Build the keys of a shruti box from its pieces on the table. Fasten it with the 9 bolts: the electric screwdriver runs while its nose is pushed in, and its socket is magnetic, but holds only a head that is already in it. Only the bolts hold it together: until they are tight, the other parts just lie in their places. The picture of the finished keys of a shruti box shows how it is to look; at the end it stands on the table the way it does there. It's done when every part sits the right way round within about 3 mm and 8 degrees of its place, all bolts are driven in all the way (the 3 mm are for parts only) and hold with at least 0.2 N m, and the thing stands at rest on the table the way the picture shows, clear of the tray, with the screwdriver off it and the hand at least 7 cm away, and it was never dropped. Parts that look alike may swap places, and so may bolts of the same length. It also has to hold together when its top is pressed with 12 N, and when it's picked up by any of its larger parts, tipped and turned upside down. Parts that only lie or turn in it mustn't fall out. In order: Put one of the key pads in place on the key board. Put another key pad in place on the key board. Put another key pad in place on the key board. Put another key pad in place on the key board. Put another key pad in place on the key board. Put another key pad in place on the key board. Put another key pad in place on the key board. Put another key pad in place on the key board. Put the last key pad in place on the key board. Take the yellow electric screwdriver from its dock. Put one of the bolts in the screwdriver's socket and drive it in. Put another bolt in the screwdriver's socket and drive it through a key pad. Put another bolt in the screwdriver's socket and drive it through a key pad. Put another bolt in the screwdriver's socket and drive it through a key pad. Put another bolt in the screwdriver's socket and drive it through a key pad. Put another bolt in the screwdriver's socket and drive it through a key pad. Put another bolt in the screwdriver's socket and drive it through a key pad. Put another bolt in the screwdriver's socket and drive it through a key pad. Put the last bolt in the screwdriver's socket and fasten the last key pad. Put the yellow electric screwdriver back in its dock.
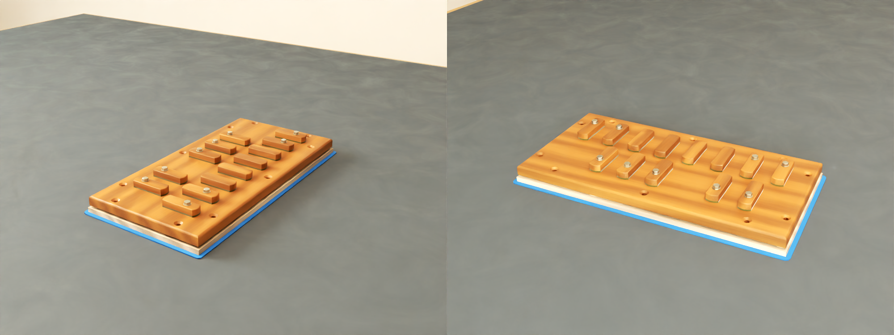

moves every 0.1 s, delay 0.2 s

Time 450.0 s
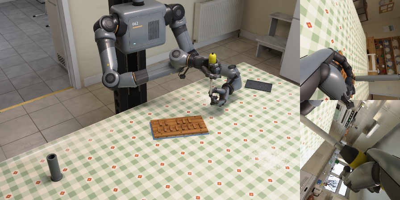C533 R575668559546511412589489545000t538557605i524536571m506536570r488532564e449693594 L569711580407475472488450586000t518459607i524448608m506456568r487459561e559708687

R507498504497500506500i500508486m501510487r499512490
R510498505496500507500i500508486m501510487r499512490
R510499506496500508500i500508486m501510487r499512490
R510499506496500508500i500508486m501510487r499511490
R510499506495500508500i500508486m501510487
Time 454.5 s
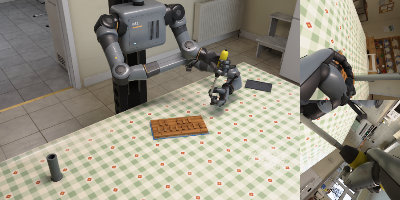C533 R586668566543509410587522544000t538557605i524536571m506536570r488532564e462680586 L569711580407475472488450586000t518462607i525446609m506456568r487459561e559708687

Ri500508486m501510487r499511490 Lm500500505r500501504
Ri500508486m501510487r499511490 Lm500500504r500501503
Ri500508486m501510487r499511490 Lr500500502
R500497501i500508486m501510487r499511490
R500494501i500508486m501510487r499511490 Lm500500501
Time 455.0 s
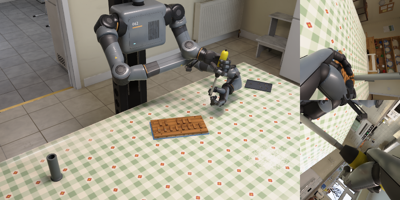C533 R586668566543509410587522544000t538557605i524536571m506536570r488532564e462680586 L569711580407475472488450586001t517466607i525441609m506456574r487460566e559708687

R501490501i500508486m501510487r499511490
R498487499i500508486m501510487r499511490 L504500503
R492485498501502500500i500508486m501510487r499511490 L511500510
R480488494501504499500i500508486m501510487r499511490 L518498517
R467495490501506498500i500508486m501510487r499511490 L523496522
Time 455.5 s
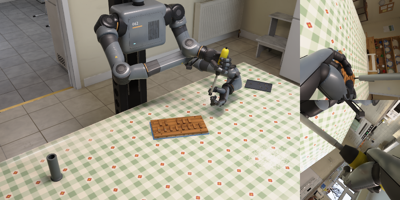C533 R586664566543509410587522544000t538557605i524536571m506536570r488532564e462678585 L570711581407475472488450586001t517466607i525441609m506456575r487460566e560708688

R457500486501508497500i500508486m501510487r499511490 L524494522501502496500
R453502484501509497500i500508486m501510487r499511490 L521494518503506490500
R453503484500509497500i500508486m501510487r499511490e463510501 L511495507504510483500
R453504484500509497500i500508486m501510487r499511490 L497499492504513478500
R452504484501510497500i500508486m501510487r499511490 L486501481503515475500
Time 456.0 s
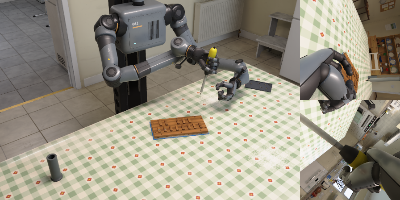C533 R565662559532508406593517533000t538557605i524536571m506536570r488532564e445683585 L582709591404486477487448585001t517466607i525441609m506456575r487460566e569704691

R452503484500510497500i500508486m501510487r499511490 L481502478502515474500
R453502485500509497500i500508486m501510487r499511490 L481502479500515473500
R453503485500509496500i500508486m501510487r499511490 L480502479499515473500
R453504485499509496500i500508486m501510487r499511490 L479502479498514474500
R453504486499510497500i500508486m501510487r499511490 L478502479496514474500
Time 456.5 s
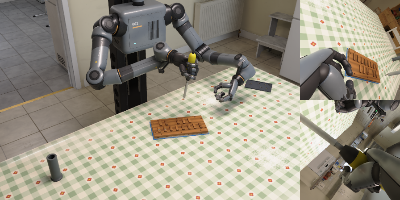C533 R540664551517506402598512518000t538557605i524536571m506536570r488532564e424687589 L575712582406533504487452587001t517466607i525441609m506456575r487460566e577695678

R454504486499510497500i500508486m501510487r499511490e464499515 L478503480494515474500
R454505485499509497500i500508486m501510487r499511490 L479504480493515474500
R460511487499508497500i500508486m501510487r499511490 L479504481492514475500
R470520491500506498500i500508486m501510487r499511490 L477504481490514476500
R482526494500504499500i500508486m501510487r499511490 L477504482488515477500
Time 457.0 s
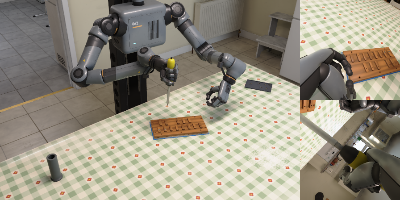C533 R514667543501503400600506502000t538557605i524536571m506536570r488532564e405688599 L566715571435573521492466594001t517466607i525441609m506456575r487460566e577689668

R492527497i500508486m501510487r499511490 L477505483487515477500
R498526498i500508486m501510487r499511490 L478506483487514478500
R499525499i500508486m501510487r499511490 L478507483485514479500
R499519499i500508486m501510487r499511490 L480506485485514481500
Ri500508486m501510487r499511490 L482505488487512484500
